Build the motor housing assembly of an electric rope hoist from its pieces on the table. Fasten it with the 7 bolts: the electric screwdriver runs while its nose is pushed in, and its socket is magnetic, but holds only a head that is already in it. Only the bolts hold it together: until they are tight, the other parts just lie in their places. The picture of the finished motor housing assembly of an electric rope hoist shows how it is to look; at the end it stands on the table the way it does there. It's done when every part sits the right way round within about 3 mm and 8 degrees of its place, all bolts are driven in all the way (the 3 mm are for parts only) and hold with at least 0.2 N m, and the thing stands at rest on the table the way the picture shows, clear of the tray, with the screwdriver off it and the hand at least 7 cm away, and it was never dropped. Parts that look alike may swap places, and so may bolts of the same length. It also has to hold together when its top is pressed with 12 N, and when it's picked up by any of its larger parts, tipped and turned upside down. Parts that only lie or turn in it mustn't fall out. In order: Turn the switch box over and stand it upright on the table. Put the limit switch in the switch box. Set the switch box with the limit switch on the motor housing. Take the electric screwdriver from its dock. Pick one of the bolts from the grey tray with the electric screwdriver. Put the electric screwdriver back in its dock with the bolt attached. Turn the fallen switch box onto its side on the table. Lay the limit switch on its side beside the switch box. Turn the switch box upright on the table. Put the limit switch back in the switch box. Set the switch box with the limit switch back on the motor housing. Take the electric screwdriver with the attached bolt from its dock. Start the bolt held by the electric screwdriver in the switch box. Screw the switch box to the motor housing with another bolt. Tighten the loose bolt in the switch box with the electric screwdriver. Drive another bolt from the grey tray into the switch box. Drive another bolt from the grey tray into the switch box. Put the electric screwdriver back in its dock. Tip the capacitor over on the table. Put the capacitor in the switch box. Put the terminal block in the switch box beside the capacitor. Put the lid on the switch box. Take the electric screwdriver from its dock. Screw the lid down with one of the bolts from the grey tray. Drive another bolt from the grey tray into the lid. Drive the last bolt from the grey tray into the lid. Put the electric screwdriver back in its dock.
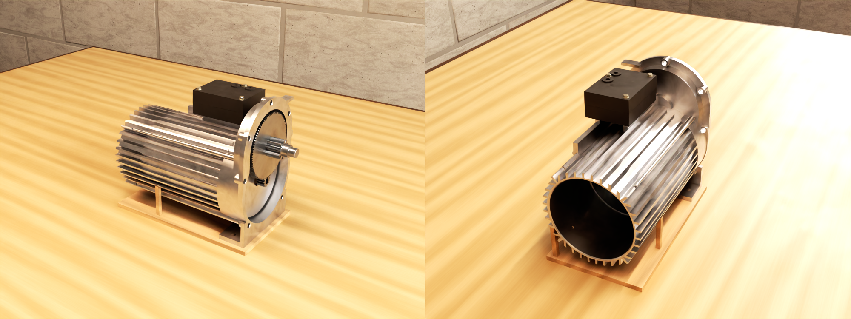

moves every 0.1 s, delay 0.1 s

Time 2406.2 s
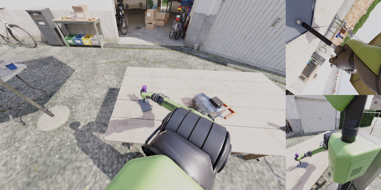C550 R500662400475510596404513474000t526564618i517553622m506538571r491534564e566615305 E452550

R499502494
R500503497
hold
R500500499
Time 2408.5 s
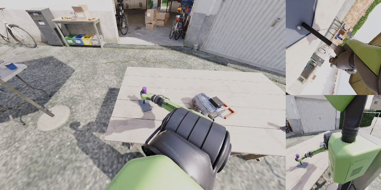C550 R500663398474510596405513473000t526564618i517553622m506538571r491534564e566616304 E452550

R502500501
R503499501
R504498502
R504498503
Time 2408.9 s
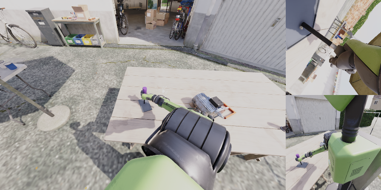C550 R501664399474510596404513473000t526564618i517553622m506538571r491534564e566616304 E452550

R503499502500501500500
hold
R500498499
R499494498499499500500
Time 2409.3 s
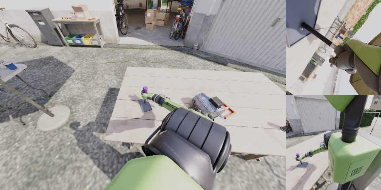C550 R502664400475510596404513474000t526564618i517553622m506538571r491534564e566615304 E452550

R499492502499499500500
R501494512499502500500
R501496516500504500500
R501497509500503499500
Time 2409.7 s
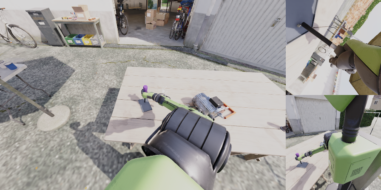C550 R502661402476510596404512474000t526564618i517553622m506538571r491534564e566614306 E452550

hold
hold
hold
hold
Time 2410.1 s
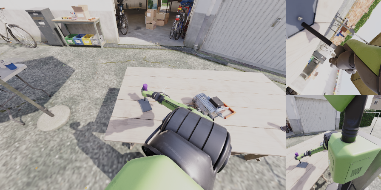C550 R503661405478510597404513477000t526564618i517553622m506538571r491534564e565614307 E452550

hold
hold
hold
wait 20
R501500496499499501500
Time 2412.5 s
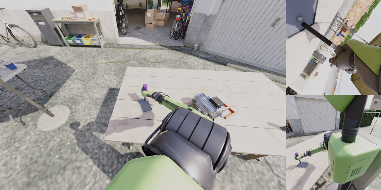C550 R503661405478510597404513477000t526564618i517553622m506538571r491534564e565614307 E452550

R502501493500498501500
R502501494
R501501497
hold
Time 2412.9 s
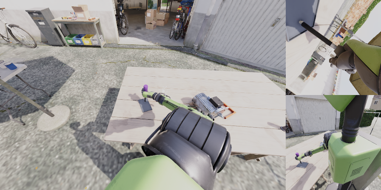C550 R503662403476510597404513475000t526564618i517553622m506538571r491534564e565614306 E452550

hold
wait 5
R500499499
R500500499499501500500
R500501499
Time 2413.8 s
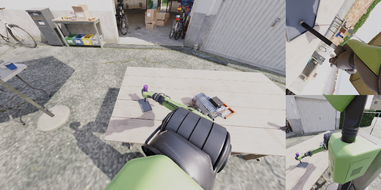C550 R503662403476510597404513475000t526564618i517553622m506538571r491534564e565615306 E452550

R500501499
R501501499
hold
hold
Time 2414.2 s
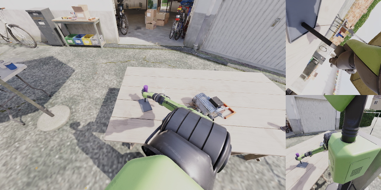C550 R503663403477510597404513476000t526564618i517553622m506538571r491534564e565615306 E452550

hold
hold
hold
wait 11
R498499499
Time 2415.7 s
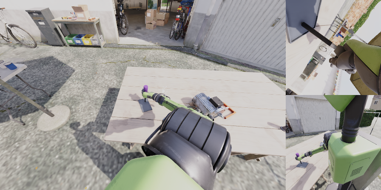C550 R503663403477510597404512476000t526564618i517553622m506538571r491534564e565615306 E452550

R495499498
R492499496500501500500
R491499496
R491500496
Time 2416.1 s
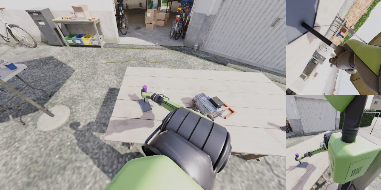C550 R501663402477510597404513476000t526564618i517553622m506538571r491534564e564616305 E452550

R490500496499501500500
R490500496
R491499496500501500500
R491499496
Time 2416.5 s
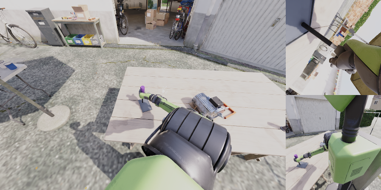C550 R497663401479510597403513477000t526564618i517553621m506538571r491534564e562618304 E452550

R491499496
R492499495
R493499495
R494499495
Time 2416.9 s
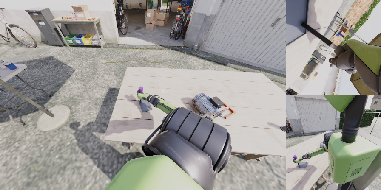C550 R493663399479510597403513478000t526564618i517553621m506538571r491534564e561619303 E452550

hold
R498500501499501500500
R498500505499502500500
R497500508499503501500
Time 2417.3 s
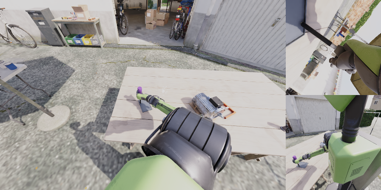C550 R492663399480510597403513479000t526564618i517553621m506538571r491534564e560620303 E452550

R497500510500503501500
R497500509500503501500
R498500507
R498500505500502500500
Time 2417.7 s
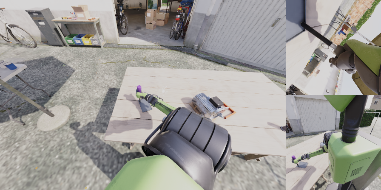C550 R491663403483510598402513482000t526564618i517553621m506538571r491534564e557621304 E452550

R497500502
R496500500
R497499500
hold
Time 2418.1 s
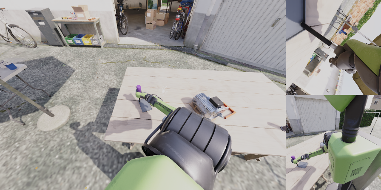C550 R491663403484510598402514483000t526563618i517553621m506538571r491534564e556621304 E452550

R498498501
hold
R498497501
R499496501
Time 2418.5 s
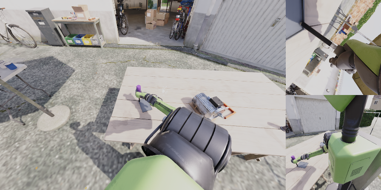C550 R490663403484510598402514483000t526564618i517553621m506538571r491534564e556621304 E452550

R500495500500500501500
R500496501
R498497506499502500500
R496499509499504500500
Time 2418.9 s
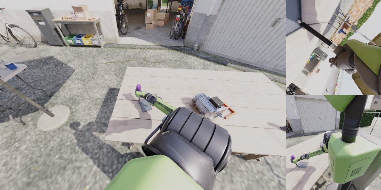C550 R490661404485510598402513483000t526564618i517553621m506538571r491534564e556621305 E452550

R497500506
hold
hold
hold
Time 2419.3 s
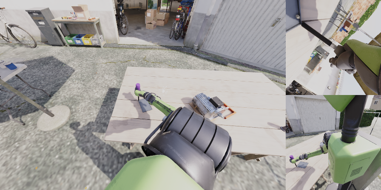C550 R489661407488510599402513486000t526564618i517553621m506538571r491534564e553621306 E452550

hold
hold
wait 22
R500494499
R500488499500499500500
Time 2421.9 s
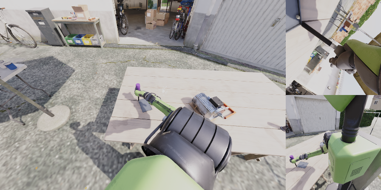C550 R489661407487510599402513486000t526564618i517553621m506538571r491534564e553621306 E452550

R500489499
hold
hold
hold
hold
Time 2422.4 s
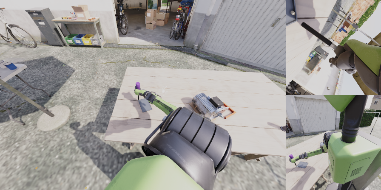C550 R489658407487510599402513485000t526564618i517553621m506538571r491534564e555620306 E452550

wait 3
R501498499
R505496500502499498500
R511494500505497495500
R517490500507495493500
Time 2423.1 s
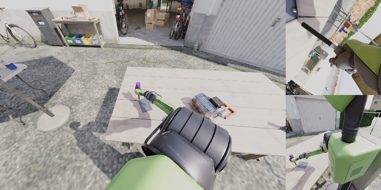C550 R490657407485507599402515484000t526564618i517553621m506538571r491534564e556620307 E452550

R519486500510493491500
R518485500511492490500
R516485499511492490500
R514484498511492490500
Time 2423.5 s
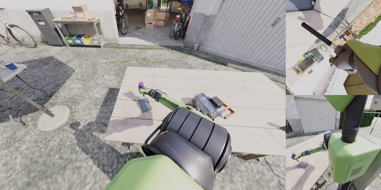C550 R498651408475495597408532478000t526564618i517553621m506538571r491534564e563614308 E452550

R513484498510492490500
R512484497510491491500
R511485496510491491500
R510485496510491491500
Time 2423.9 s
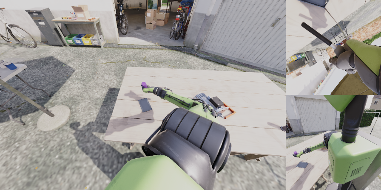C550 R503644407461484591417549473000t526564618i517553621m506538571r491534564e571606311 E452550

R509483495510490491500
R507484494510490491500
R505485493510490491500t486519487
R504486493510489492500
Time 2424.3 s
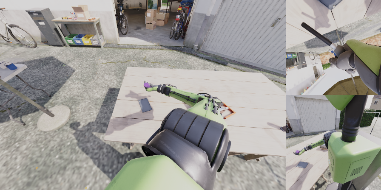C550 R506638404445477580429564470000t526564618i517553621m506538571r491534564e577598314 E452550

R503486492509489492500
R503486492509488492500
R502486491509488492500
R500487490508488492500
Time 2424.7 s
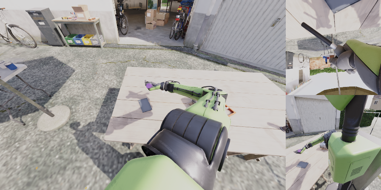C550 R506632401429473565443576469000t526563618i517553621m506538571r491534564e580589317 E452550

R499488488508487492500
R498488487508486493500
R497488487507486493500
R496489486507486493500
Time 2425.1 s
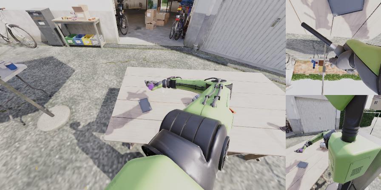C550 R505627395415475546458586470000t526563618i517553621m506538571r491534564e582579321 E452550

R496490486507486494500
R496491485506486494500
R496492483506485494500
R496493482505485495500
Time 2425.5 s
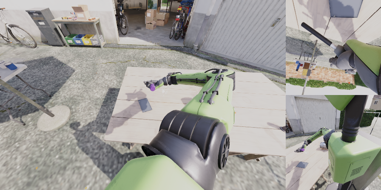C550 R503623388405479524473592472000t526563618i517553621m506538571r491534564e581569326 E452550

R496493482505484495500
R496493482505484495500
R495494481504484495500
R495495480503484496500
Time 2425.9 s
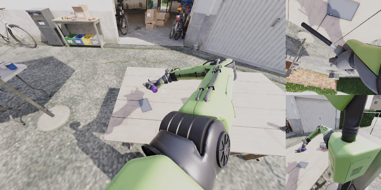C550 R501621379401485499486596475000t526563618i517553621m506538571r491534564e578560330 E452550

R496494480503483497500
R496494480503483497500
R496495480502483497500
R496496479501483497500
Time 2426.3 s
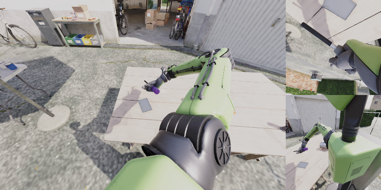C550 R499619369404489473496597477000t526563618i517553621m506538571r491534564e572553335 E452550

R496497479501483497500
R497497482500485498500
R498497486500489499500
R499498492500494499500
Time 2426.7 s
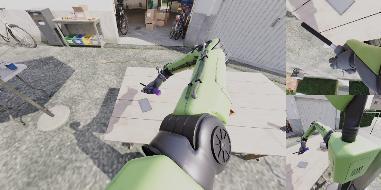C550 R498618359413492452504597477000t526563618i517553621m506538571r491534564e565547339 E452550

hold
hold
hold
R499500500501500499500
R499501500
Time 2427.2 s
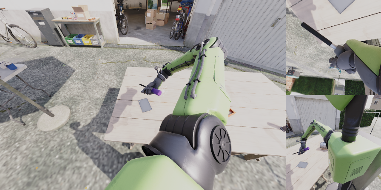C550 R498617358414492449504597477000t526563618i517553621m506538571r491534564e563546340 E452550

R500507500e499507500
R500515500e499516500
R499523501e499524500
R499527501e499528500
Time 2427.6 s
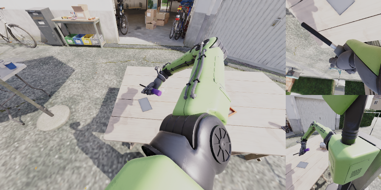C550 R498618358414492449505597478000t526563618i517553621m506538571r491534564e563544340 E452550

R499528501e499530500
R499526501e498530501
R498523501e498528501
R498517502e498523501
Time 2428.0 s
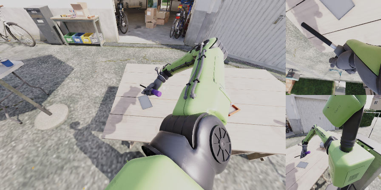C550 R499620358414493450505598479000t526563618i517553621m506538571r491534564e563545340 E452550

R498508502
Rt486520486
hold
hold
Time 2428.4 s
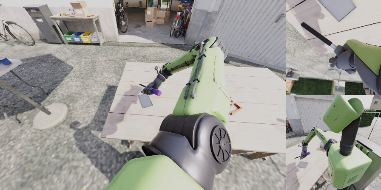C550 R498618358414493449505597478000t526563618i517553621m506538571r491534564e563546340 E452550

hold
hold
R499502501e499505500
R499506500e499509500
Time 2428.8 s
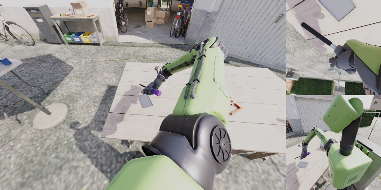C550 R498618358414493449505597478000t526563618i517553621m506538571r491534564e563545340 E452550

R499513500e499515500
R500521500e499522500
R500526501e499528500
R499528501e499530501
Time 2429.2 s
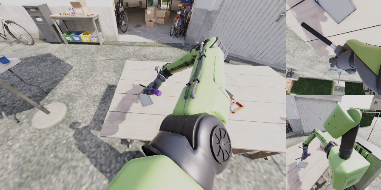C550 R498618358414493449505597478000t526563618i517553621m506538571r491534564e563544340 E452550

R498527501e498530501
R498524501e498529501
R498518502e498524501
R499510502e498516501
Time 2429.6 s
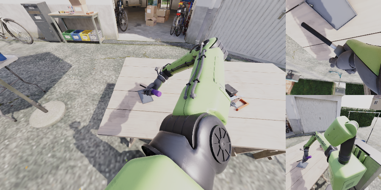C550 R498619358414493450505598478000t526563618i517553621m506538571r491534564e563545340 E452550

hold
hold
hold
hold
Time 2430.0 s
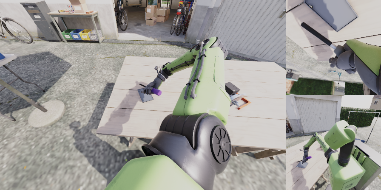C550 R498617358414492449505597478000t526563618i517553621m506538571r491534564e563546340 E452550

hold
R499501500
R499505500e499506500
R499512500e499513500
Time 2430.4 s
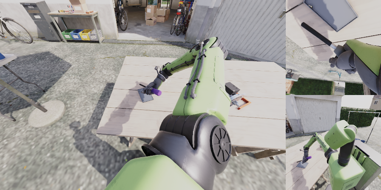C550 R498618358414492449505597478000t526563618i517553621m506538571r491534564e563545340 E452550

R499520500e499521500
R499525501e499526500
R500528501e499529500
R499528501e499530501
